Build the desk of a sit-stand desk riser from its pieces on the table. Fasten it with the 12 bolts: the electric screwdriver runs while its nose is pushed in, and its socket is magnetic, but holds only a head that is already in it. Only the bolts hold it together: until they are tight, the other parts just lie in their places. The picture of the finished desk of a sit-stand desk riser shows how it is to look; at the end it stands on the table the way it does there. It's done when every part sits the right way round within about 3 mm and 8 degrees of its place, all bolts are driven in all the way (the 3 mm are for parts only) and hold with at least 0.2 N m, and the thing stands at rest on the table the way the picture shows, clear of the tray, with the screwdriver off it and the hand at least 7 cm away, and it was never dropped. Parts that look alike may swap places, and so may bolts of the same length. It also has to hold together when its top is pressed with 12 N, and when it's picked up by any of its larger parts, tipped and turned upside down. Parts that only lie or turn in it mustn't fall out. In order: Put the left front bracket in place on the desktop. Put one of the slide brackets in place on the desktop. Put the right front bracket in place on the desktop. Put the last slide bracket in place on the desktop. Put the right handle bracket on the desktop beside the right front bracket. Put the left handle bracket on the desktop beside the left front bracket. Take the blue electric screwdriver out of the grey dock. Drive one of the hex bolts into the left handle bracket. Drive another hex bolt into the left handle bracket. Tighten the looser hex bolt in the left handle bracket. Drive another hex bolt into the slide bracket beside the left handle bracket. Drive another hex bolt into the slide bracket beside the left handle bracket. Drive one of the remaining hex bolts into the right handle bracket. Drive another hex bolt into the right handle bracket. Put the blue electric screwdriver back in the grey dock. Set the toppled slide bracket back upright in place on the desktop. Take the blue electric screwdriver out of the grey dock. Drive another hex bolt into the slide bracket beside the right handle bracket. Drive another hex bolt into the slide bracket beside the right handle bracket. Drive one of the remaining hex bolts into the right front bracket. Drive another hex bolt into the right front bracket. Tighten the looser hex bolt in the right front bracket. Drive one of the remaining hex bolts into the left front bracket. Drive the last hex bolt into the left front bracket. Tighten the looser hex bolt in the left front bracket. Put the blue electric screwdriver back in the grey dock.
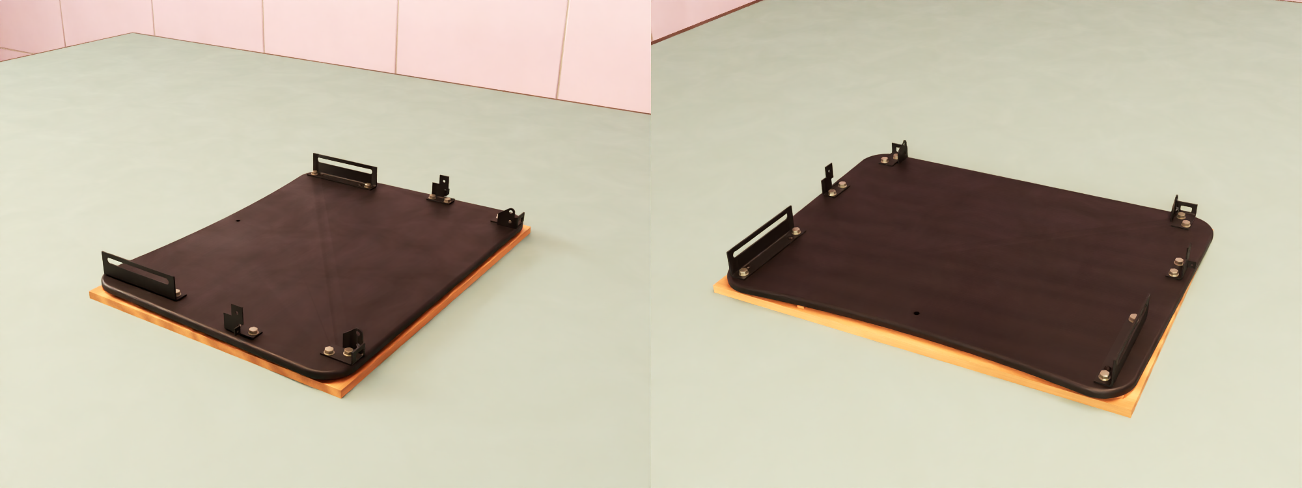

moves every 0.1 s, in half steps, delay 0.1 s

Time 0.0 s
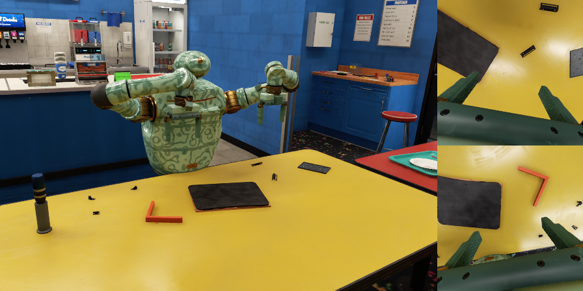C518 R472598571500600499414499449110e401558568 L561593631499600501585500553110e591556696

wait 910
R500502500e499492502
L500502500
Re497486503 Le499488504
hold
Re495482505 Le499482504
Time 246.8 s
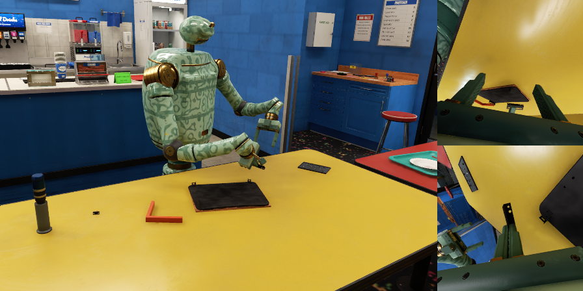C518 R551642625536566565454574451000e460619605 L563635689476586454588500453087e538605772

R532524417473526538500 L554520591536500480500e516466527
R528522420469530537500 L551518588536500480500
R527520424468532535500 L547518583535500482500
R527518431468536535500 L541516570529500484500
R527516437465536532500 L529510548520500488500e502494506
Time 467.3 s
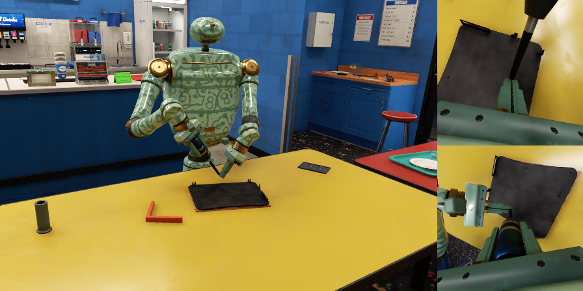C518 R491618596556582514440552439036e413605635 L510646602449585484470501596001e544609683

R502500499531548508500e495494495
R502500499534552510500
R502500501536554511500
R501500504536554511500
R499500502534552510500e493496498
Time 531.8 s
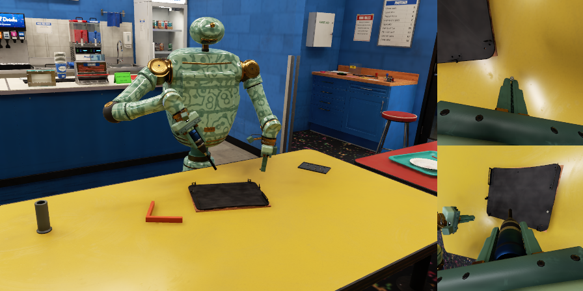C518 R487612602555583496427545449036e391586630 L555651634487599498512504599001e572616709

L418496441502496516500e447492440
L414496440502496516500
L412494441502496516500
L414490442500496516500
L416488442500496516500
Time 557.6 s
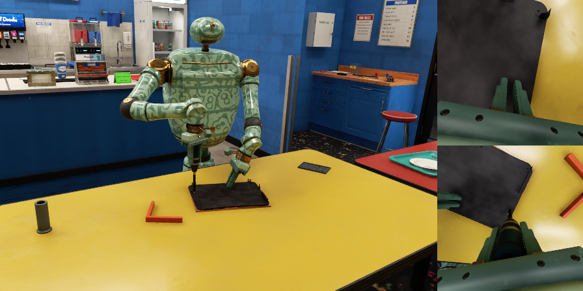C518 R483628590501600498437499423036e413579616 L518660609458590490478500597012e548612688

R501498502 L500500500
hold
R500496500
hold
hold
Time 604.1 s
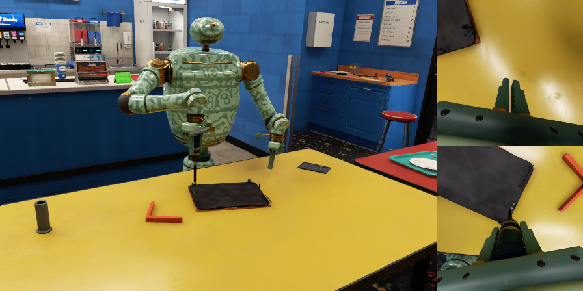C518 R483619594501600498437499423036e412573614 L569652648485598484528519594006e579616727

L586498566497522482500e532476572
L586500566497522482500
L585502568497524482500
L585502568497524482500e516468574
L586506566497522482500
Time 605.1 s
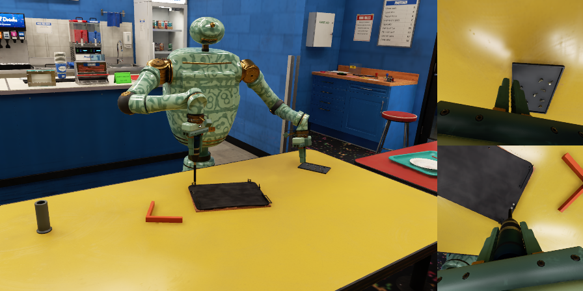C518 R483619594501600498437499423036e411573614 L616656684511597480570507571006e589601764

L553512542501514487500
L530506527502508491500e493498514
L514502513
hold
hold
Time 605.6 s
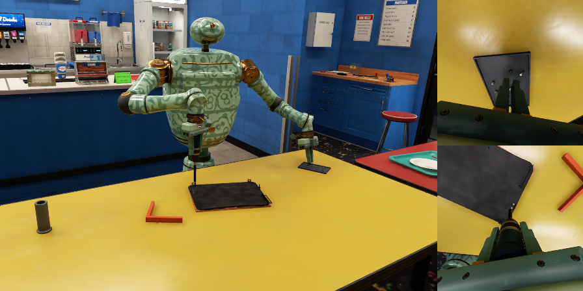C518 R483619594501600498437499423036e412573614 L626659692516596480577500564006e588598770

L498500501
hold
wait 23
L500502500
L496512499
L491520498
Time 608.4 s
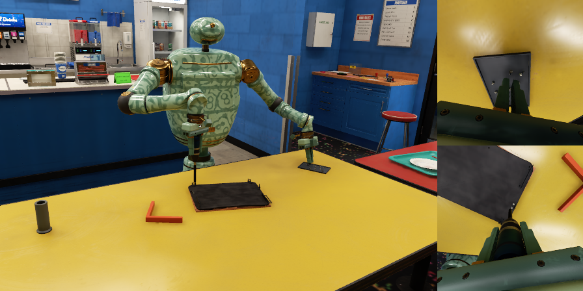C518 R483619594501600498437499423036e412573614 L626660692517597480577500564006e587598770

L494520500
L498514501
L498506501
hold
hold
hold
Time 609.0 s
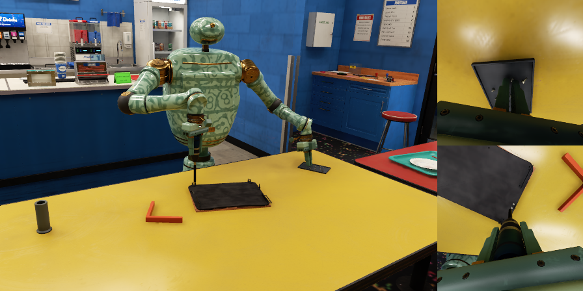C518 R483619594501600498437499423036e412573614 L625663692517596480577500564005e586600769

hold
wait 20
L498502501500500500494
hold
L501502502
hold
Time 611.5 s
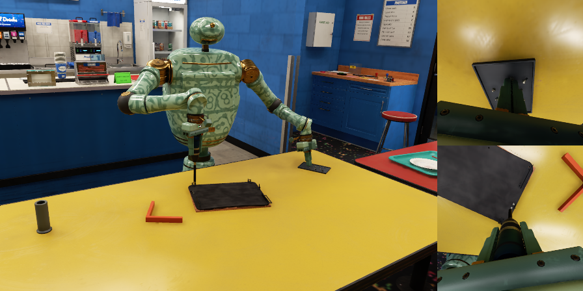C518 R483619594501600498437499423036e412573614 L625663692517596480577500564001e586600769

hold
hold
hold
hold
hold
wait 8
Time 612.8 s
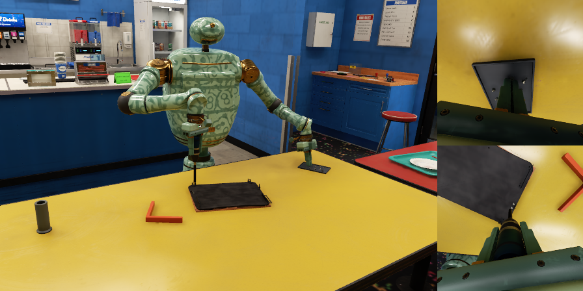C518 R483619594501600498437499423036e412573614 L625663692517596480577500564001e586600769

hold
hold
hold
hold
hold
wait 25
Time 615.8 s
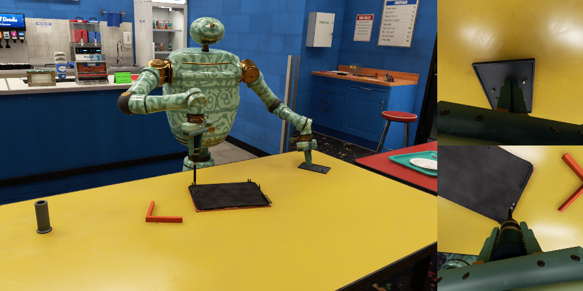C518 R483619594501600498437499423036e412573614 L625663692517596480577500564001e586600769

hold
hold
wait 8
L501500502
L501494502
L498482501
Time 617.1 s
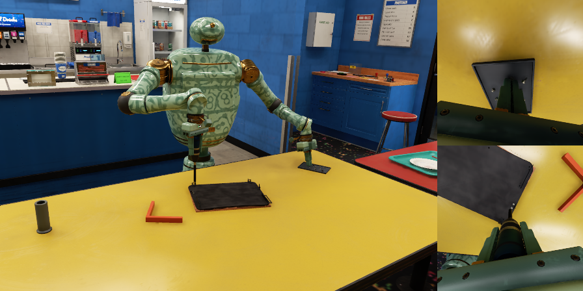C518 R483619594501600498437499423036e412573614 L625663692517596480577500564001e586600769

L495464495498498501500
L482456486499494504500
L462462473498490509500
L443472457499486513500
L429482443498482517500e508520459
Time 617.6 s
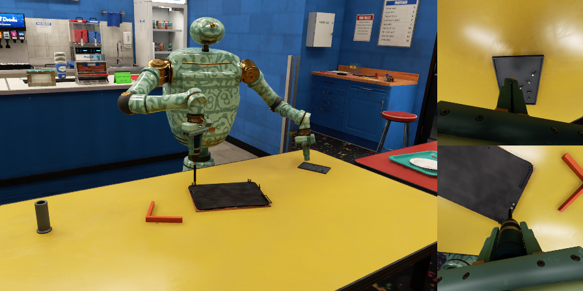C518 R483619594501600498437499423036e412573614 L619654688514597479573504569001e588598769

R500494500501500498500 L421490438499480519500
R501490502504500491500 L419494439499480519500
R503482503507500480500 L419494437499478519500e493534444
R507472502511500464500 L416494435499478519500
R509470504515500455500e453528527 L414496436501478518500
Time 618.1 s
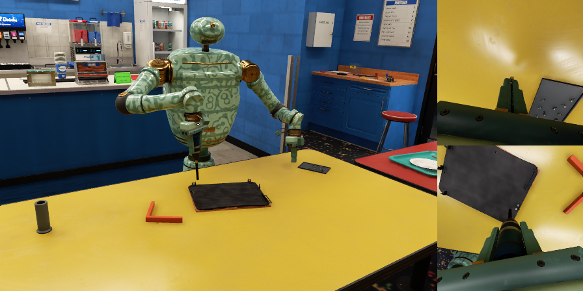C518 R484616594513599502437510423036e409573615 L598652670501598481556515581001e589605756

R511472503516500450500 L413496437501478518500
R513480503513502455500 L417496439501478518500
R516490504510502462500 L420500441501478518500e468530434
R516500504507500473500 L420502441503480518500
R509506504505500486500 L417500439503480518500
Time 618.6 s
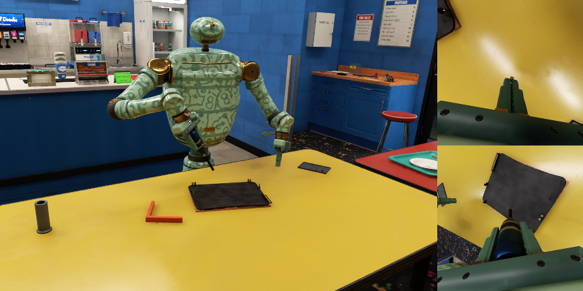C518 R487611595550585514448543426036e398581623 L575652653488598481534522591001e583613737

R505504503 L417498437503478518500e459520430
R502500501 L419496437505478517500
L421494438505478517500
L419494439505480517500e449508435
L416494440505480519500
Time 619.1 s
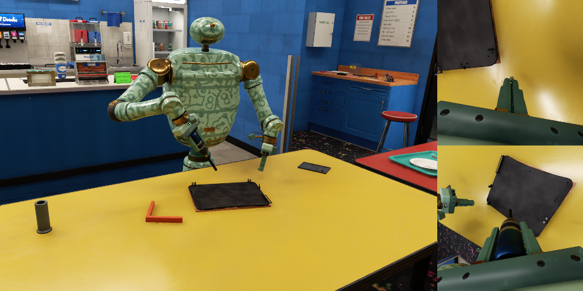C518 R489612595553583515449546427036e398584624 L553651635476596483511520597001e573618717

L416494440507478519500
L418492441507478517500
L420492443507480517500
L420492441509480516500
L419490439509480516500
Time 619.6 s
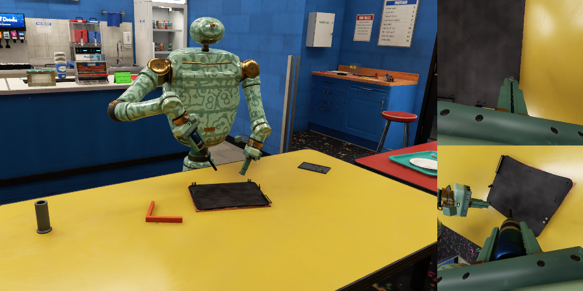C518 R489612595553583515449545427036e398584624 L530650618463592484489513599001e559617700

L420490441509480516500
L423492446509480516500
L436492453507484512500
L458494466505488509500
L476496481
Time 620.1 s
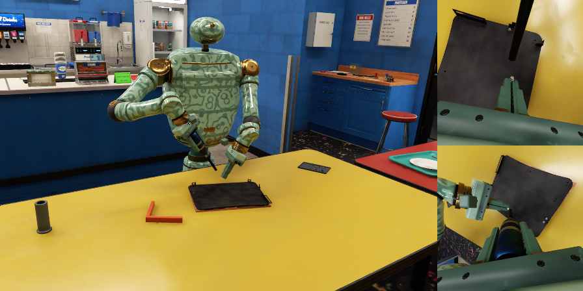C518 R489612595553583515449545427036e398584624 L511648603454588486472501596001e546610684

L492498494
hold
hold
hold
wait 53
R501502502498498499500
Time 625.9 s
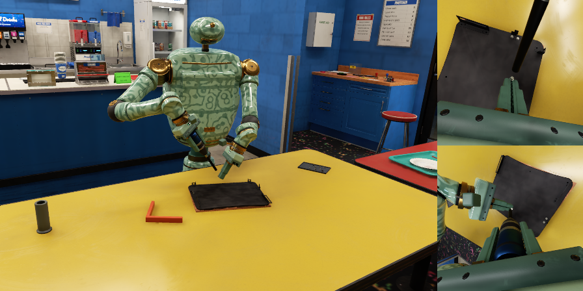C518 R489612595553583515449546427036e398584624 L509648602453587485470500596001e544608682

R499514502495492495500
R499522502494488491500
R499526502493488489500
R499522504494490491500
R501510504497494495500
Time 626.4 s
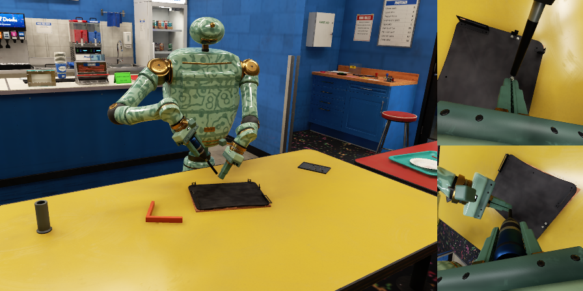C518 R489618595557580515459545421036e397587627 L509648602453587485471500596001e544608682

R501500502 L501496502
hold
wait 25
R501498502
R502500501
R503502503
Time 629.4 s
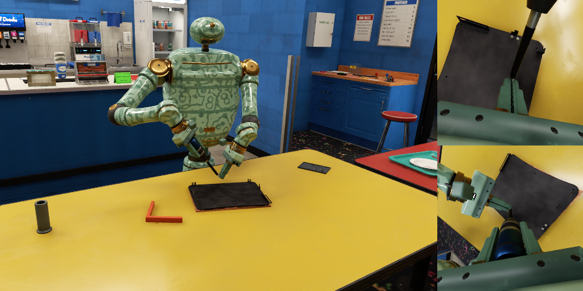C518 R489619596558580516461544419036e397588628 L509647602453587485470500596001e544608682

R505504503
R505504503496494499500
R503504503493492498500 L498498501501500502500
R503502503498496499500
R501502502502504501500
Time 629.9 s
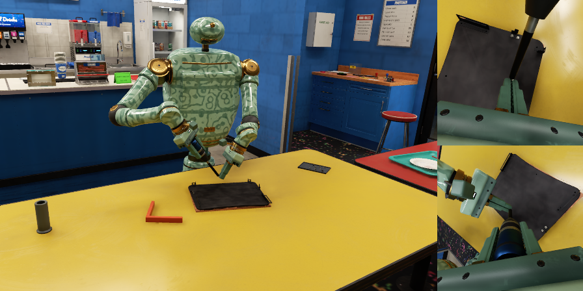C518 R490620596558580515464543417036e397589628 L509648602453587486470500596001e544608682

R501500502507510502500
R501500502509512502500
R501500502498498501500
R501500502487480497500
R501500502478468494500
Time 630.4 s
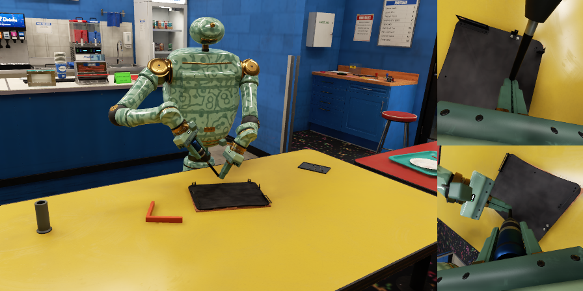C518 R490620596558580515460544420036e397589628 L509648602453587486471500596001e544608682

R501500502473462493500
R503500503480468493500
R502500501486480495500e507512504 L500496500
R501500504493490498500
R501500504
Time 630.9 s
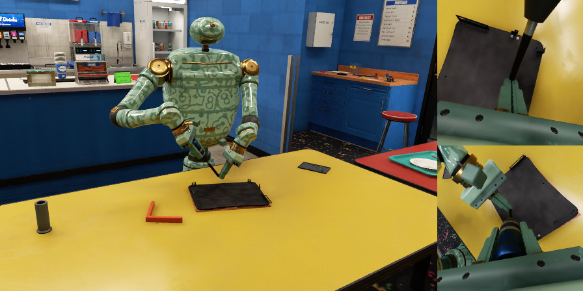C518 R490620596558580516486529405036e398591629 L509648602453587486471500596001e544608682

hold
hold
hold
hold
hold
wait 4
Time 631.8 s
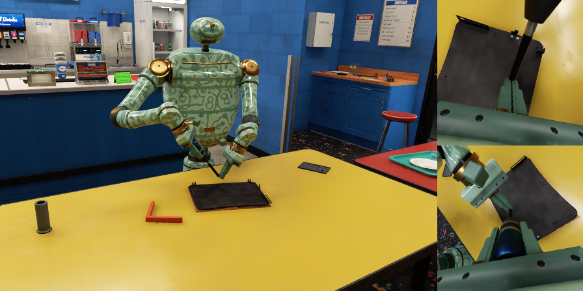C518 R490620597559579516488528405036e398592629 L509648602453587486471500596001e544608682

hold
hold
hold
hold
hold
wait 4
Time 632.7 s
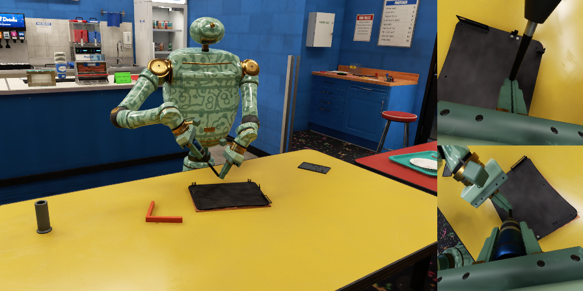C518 R490620597559579516488528405036e399592629 L509648602453587486471500596001e544608682

hold
hold
hold
hold
hold
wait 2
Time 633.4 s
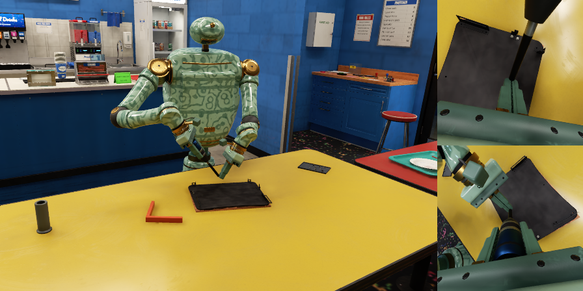C518 R490620597559579516487528405036e398592629 L509647602453587486471500596001e544608682

hold
hold
hold
hold
hold
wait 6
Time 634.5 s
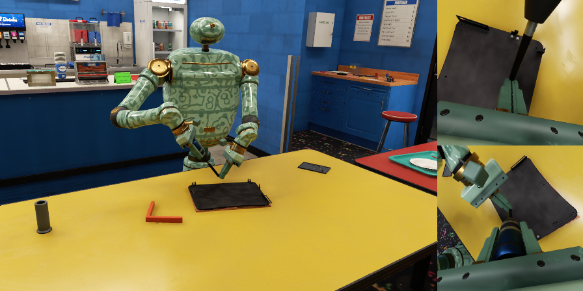C518 R490620597559579516487528405036e398592629 L509647602453587486471500596001e544608682

hold
hold
hold
hold
hold
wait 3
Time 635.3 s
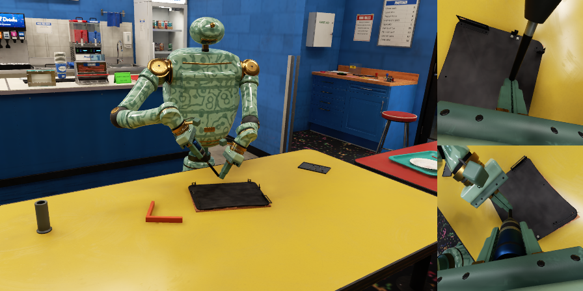C518 R490620597559579516487528405036e398592629 L509647602453587486471500596001e544608682

hold
hold
hold
hold
hold
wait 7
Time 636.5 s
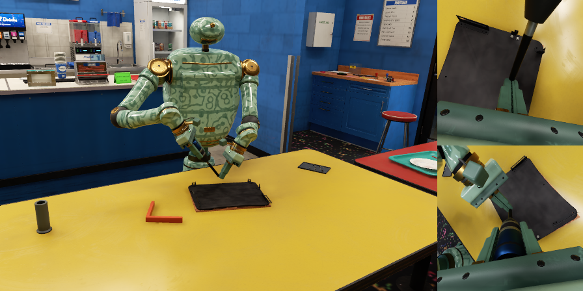C518 R490620597559579516487528405036e398592629 L509647602453587486471500596001e544608682

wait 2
L498498501500498500514
R501498502 L498498501500498500511
R499498502
R498494499
hold
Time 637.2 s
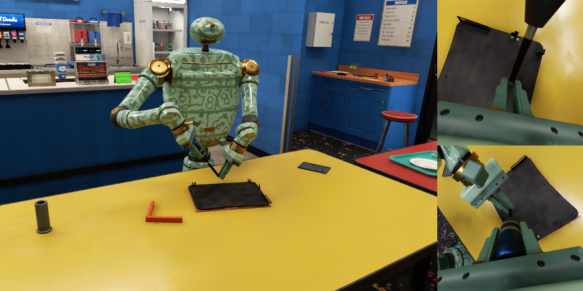C518 R490620597559580516488528405036e399592629 L509647602453587485470500595011e544608682

R496492499
R493488498
R488480493499502504500 L501500502
R484474486501506512500
R488478470502514524500 L504494501
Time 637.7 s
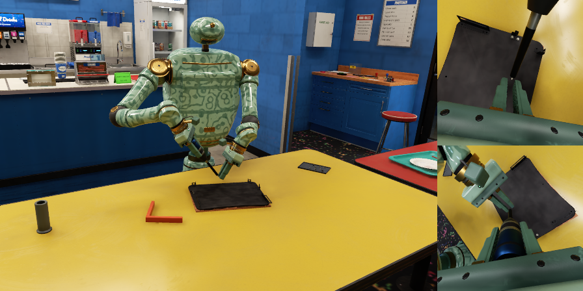C518 R488618596557580516487528405036e398590628 L509647602453587485470500595011e544608682

R495490458502522537500 L509488502
R502500448499530544500 L521496501499504498500
R508508444498534546500 L533512501501508496500
R510514445496534547500 L537536498502508493500
R511518449493532543500 L538558496504508491500
